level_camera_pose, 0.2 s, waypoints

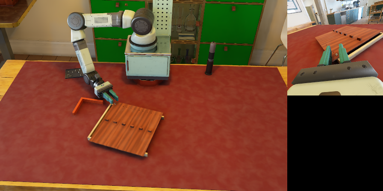R -169 1075 1250, 64 12 -76, -76 0 -65, 26. Camera 1129, 0 64 77, 100 1 0
R458769563564512424424500435026

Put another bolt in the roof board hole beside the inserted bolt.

R453765566569522431430500429026
